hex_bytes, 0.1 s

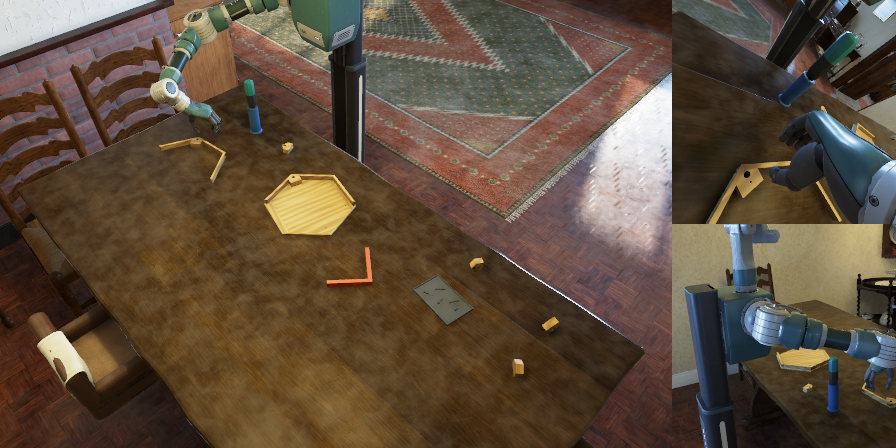R -509 1178 1615, 0 100 -1, 94 0 35, 42, tips 15 19 124, 21 75 126, 4 76 125, -12 77 122, -28 79 109. Base. Camera 2011, -1 72 69, 100 2 0

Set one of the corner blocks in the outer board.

7DE7FA81E8017FF71DA7880C85D7F58007D38038007E97FF8007E08008007E4800800800800
